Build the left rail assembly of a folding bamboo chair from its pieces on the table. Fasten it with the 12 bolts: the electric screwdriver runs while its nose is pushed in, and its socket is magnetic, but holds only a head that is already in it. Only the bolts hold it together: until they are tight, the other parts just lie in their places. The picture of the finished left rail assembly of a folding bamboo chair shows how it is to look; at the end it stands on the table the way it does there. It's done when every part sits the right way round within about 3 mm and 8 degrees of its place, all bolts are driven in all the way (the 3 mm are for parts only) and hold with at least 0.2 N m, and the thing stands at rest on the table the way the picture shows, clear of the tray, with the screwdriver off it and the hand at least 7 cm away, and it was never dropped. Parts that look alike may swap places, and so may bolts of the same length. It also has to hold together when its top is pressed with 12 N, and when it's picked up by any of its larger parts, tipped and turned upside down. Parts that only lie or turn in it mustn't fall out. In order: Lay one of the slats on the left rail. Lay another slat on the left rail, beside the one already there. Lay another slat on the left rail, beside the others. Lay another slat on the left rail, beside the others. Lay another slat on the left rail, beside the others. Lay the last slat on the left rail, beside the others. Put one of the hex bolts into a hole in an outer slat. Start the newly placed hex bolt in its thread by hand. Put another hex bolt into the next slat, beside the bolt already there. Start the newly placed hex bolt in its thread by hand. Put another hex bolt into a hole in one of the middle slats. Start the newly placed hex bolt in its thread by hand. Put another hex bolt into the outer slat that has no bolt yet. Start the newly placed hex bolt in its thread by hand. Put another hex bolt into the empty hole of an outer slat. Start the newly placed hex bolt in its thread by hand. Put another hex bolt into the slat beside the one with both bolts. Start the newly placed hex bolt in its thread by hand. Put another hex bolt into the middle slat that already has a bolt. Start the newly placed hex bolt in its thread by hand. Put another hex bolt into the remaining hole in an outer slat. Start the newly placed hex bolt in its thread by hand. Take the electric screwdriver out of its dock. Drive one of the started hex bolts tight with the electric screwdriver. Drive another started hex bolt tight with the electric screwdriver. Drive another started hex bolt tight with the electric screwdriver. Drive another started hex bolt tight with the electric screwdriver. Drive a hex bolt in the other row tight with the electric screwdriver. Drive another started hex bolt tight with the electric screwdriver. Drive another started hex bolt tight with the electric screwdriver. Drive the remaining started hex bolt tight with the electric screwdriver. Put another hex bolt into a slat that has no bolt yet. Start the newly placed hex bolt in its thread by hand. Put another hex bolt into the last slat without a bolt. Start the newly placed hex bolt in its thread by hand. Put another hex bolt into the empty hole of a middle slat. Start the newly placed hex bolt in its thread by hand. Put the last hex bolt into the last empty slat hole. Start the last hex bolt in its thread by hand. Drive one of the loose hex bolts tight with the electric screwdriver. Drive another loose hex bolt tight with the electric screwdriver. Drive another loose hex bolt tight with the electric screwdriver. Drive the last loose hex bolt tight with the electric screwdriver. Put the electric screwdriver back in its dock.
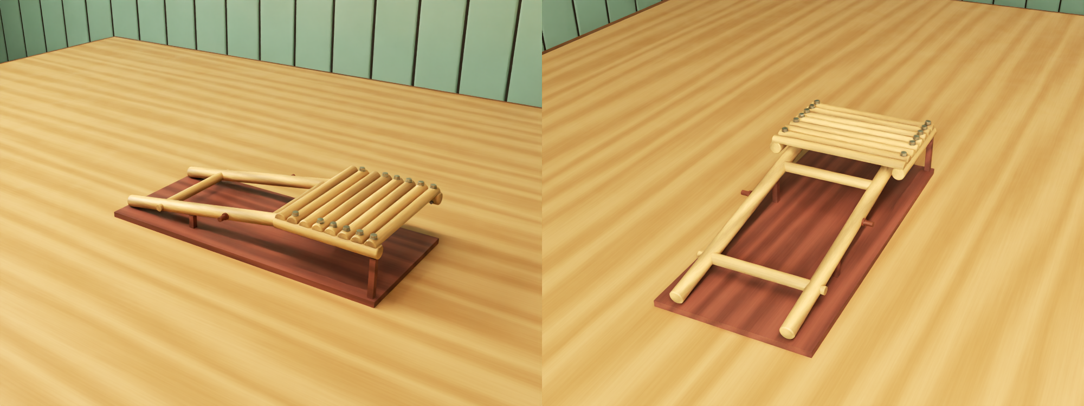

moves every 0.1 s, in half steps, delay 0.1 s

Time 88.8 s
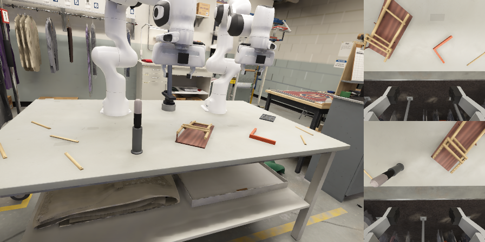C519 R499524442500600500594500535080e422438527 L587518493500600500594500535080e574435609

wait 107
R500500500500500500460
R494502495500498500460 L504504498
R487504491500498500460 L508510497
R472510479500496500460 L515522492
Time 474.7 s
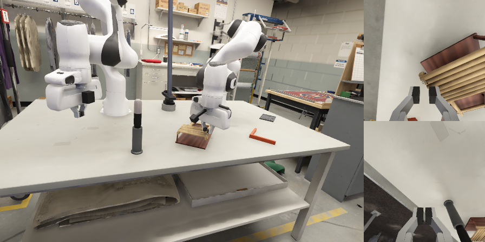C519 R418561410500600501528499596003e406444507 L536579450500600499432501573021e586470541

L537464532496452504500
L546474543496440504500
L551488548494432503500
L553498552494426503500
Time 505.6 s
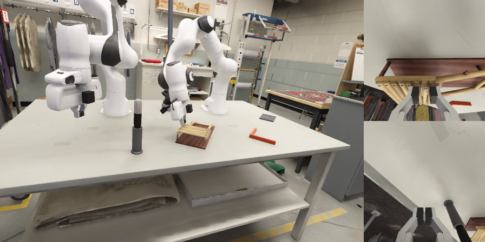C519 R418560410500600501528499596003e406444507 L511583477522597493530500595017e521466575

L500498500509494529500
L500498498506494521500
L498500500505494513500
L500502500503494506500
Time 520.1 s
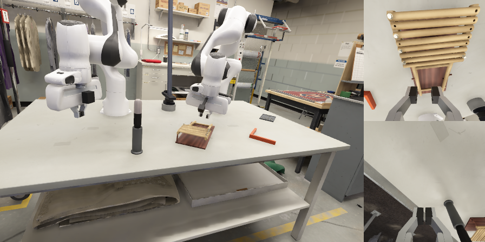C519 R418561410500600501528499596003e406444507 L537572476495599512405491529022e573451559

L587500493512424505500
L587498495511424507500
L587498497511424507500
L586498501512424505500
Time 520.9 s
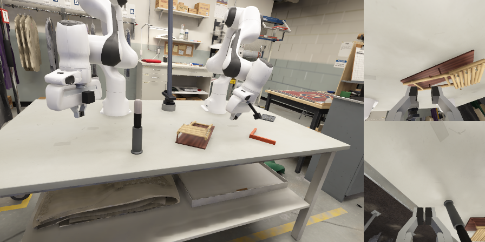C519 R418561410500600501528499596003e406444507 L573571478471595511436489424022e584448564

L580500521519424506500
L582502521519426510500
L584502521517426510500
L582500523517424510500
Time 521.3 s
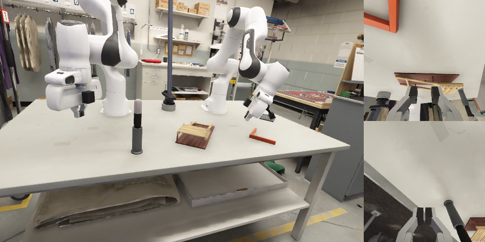C519 R418561410500600501528499596003e406444507 L590571482461592505487499401022e588447567

L580496525517424508500
L577498528519426508500
L575502530519428510500
L575502534519426512500
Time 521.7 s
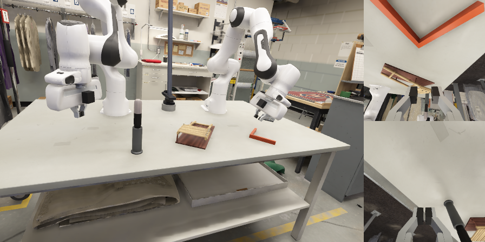C519 R418561410500600501528499596003e406444507 L606571488456589493541513410022e592446571

L575500536521426514500
L572500538518426518500
L572502542516428520500
L569502546514426518500
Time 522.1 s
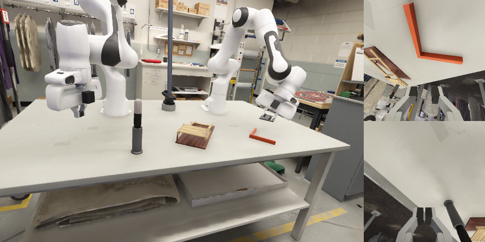C519 R418561410500600501528499596003e406444507 L619571495453586482576529441022e595445574

L568500546516426518500
L563500547516428520500
L563502549518428520500
L559502551518428522500
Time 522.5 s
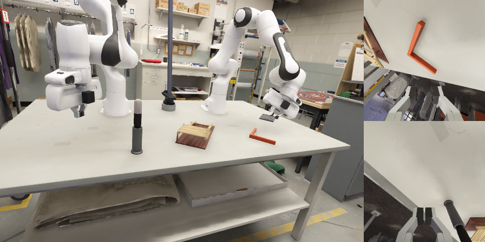C519 R418560410500600501528499596003e406444507 L635571506456582464588547498022e598444579

L559500553516428524500
L558498557511428525500
L556498556509428525500
L554498558509428527500
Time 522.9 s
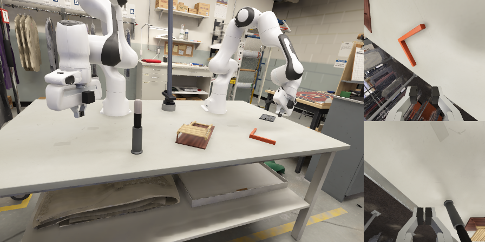C519 R418561410500600501528499596003e406444507 L647571518464579451566559547022e599443583

L550498562507428527500
L547498563507426527500
L545498567507428527500
L543498567507428529500
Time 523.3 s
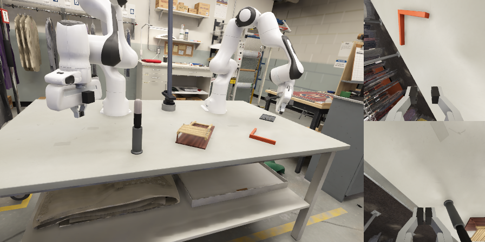C519 R418561410500600501528499596003e406444507 L657571531478576439519565574022e600441588

L543498569505428531500
L541500571503430530500
L540500575499430530500
L536500572497428530500
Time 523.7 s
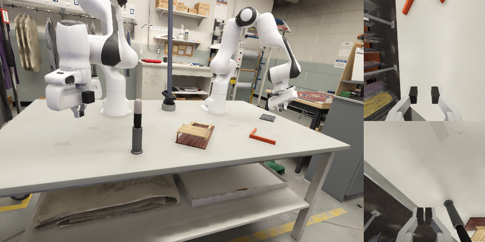C519 R418561410500600501528499596003e406444507 L666571546495575434465561571022e600440593

L532504572497428530500
L530506572497428528500
L526506575497428528500
L520502577493428529500
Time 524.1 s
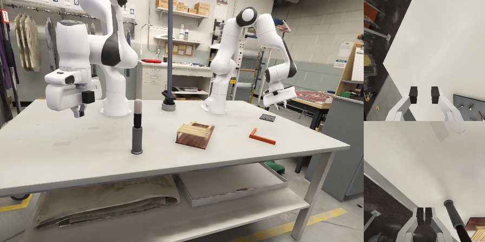C519 R418561410500600501528499596003e406444507 L672571561515574434422550538022e600439597

L515498580491428529500
L515498584489430529500
L517500584485430527500
L513510582481430524500
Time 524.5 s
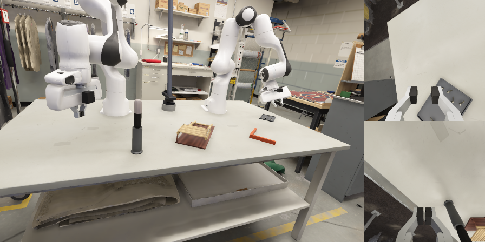C519 R418560410500600501528499596003e406444507 L676571578532574441406531488022e598438602

L510522579480434520500
L508540575480438518500
L507556569480442514500
L504568559485450512500
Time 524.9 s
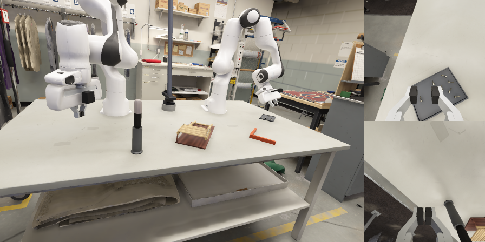C519 R418561410500600501528499596003e406444507 L678577594548571449420512441022e602440603

L501572548487462509500
L498566534491474507500e568540467
L497552524494482503500
L499532512496490502500
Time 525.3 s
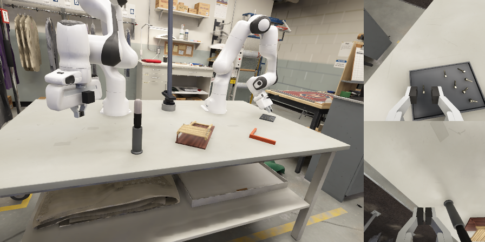C519 R418560410500600501528499596003e406444507 L678591604556571456437501422022e617447598

L498518504
L500506498
hold
hold
hold
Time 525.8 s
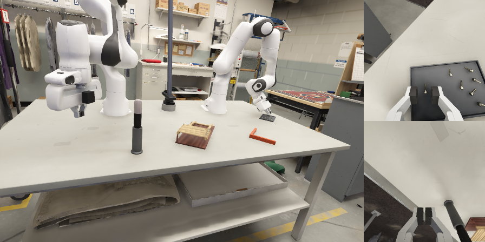C519 R418560410500600501528499596003e406444507 L677595605557570457440500420022e622450596

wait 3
L500500500500500500489
L498502500
L496504500500498500500
L496506500
L498506500500498500500
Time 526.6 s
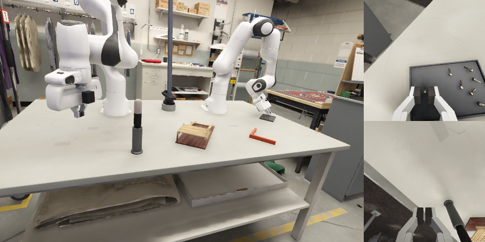C519 R418560410500600501528499596003e406444507 L677595604557570457440500420011e622451595

L498506500500498500500
L500506500500498500500
L500504500500498500500
L498502500
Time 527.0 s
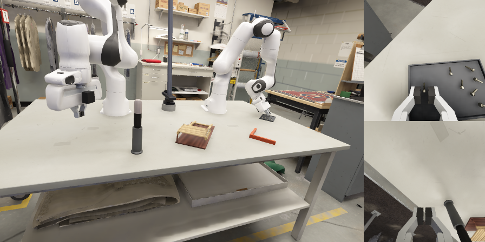C519 R418560410500600501528499596003e406444507 L677596604558570458441500419011e623451595

L498502500
L500502500
L502502500
L502502500
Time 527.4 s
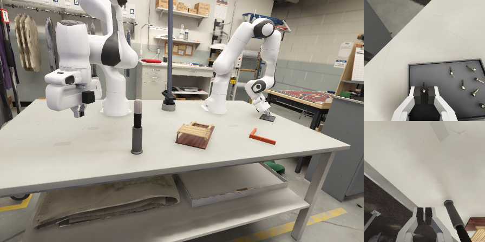C519 R418560410500600501528499596003e406444507 L677597604558570459442500419011e624452595

hold
L500502500
hold
L500502498
hold
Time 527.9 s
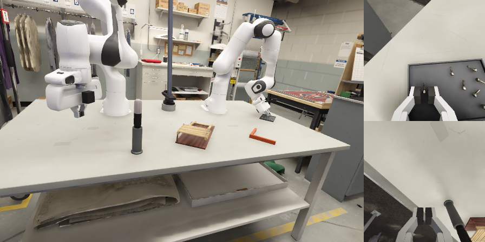C519 R418560410500600501528499596003e406444507 L677597604558570459442500419011e624452594

L500502500
hold
L500502502
L500502500
hold
L500504500
L498506500
L500500500
hold
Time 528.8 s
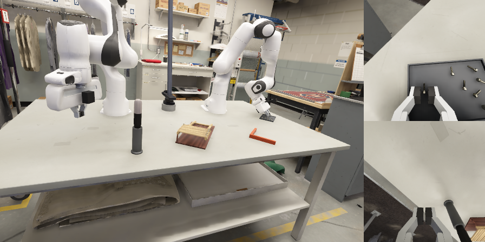C519 R418561410500600501528499596003e406444507 L677598604558570459442500419011e624453594

hold
hold
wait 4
L500500500500500500497
hold
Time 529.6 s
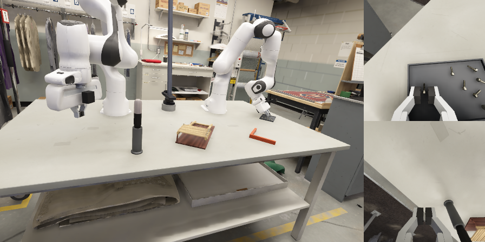C519 R418560410500600501528499596003e406444507 L677598604558570459442500419011e624453594

L500500500500498500497
hold
L500500500500500500500
hold
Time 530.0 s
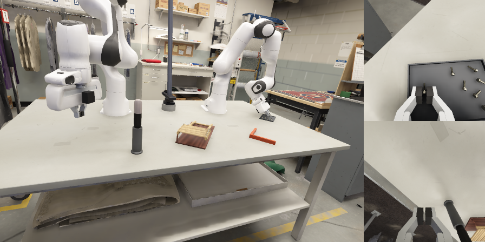C519 R418560410500600501528499596003e406444507 L677598604558570459442500418006e624453594

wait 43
L498498500
L498492500
L496482498
L497470492500502500500
L494454483502504502500
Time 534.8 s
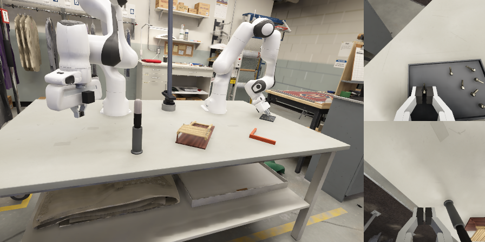C519 R418560410500600501528499596003e406444507 L676596604558570459442500418006e623451595

L491440475502506502500
L486430464504508504500
L481426456504512504500
L476432441505516507500
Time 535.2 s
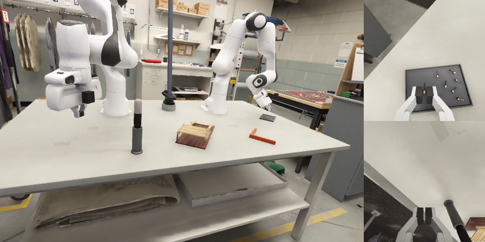C519 R418560410500600501528499596003e406444507 L674584599556572458439500421006e609443600

L471446431505518507500
L464466420507520507500
L459480411509524509500
L454494401511526509500
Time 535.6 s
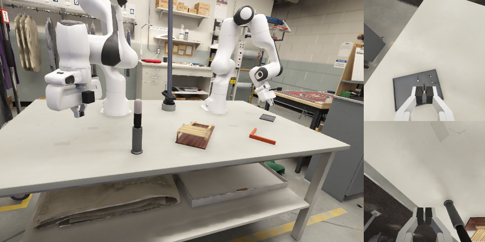C519 R418560410501600501528499596003e406444507 L669573586547575454430501429006e593437605

L453500396511526509500
L453500396509528507500
L455496399509528507500
L456496401511528507500
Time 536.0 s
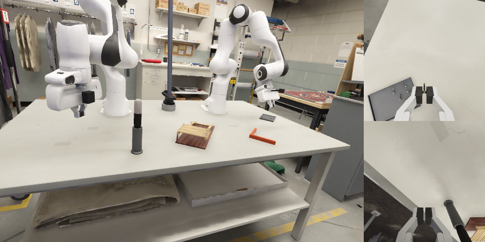C519 R418560410500600501528499596003e406444507 L659572565533582453418501443006e591437600

L456500401513528507500
L454504401512528505500
L452504400512528503500
L448502406514528503500
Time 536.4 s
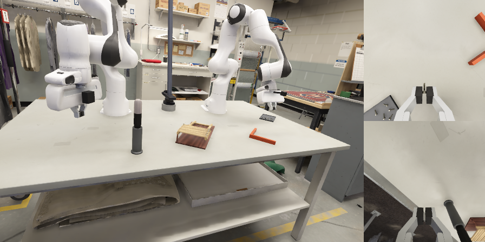C519 R418560410500600501528499596003e406444507 L652572546521586454409500458006e590438593

L447498410514530503500
L447498410514530503500
L448498406514530502500
L444498403514532500500
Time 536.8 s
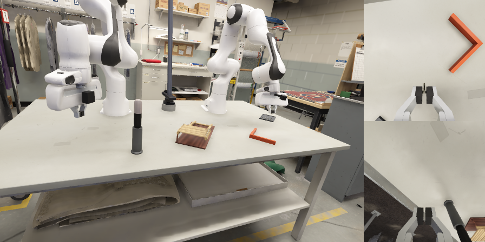C519 R418560410500600501528499596003e406444507 L640572524507592461402500481006e588439585

L442498405514532500500
L435500411514532500500
L434500420514532498500
L442500437512530497500e475508471
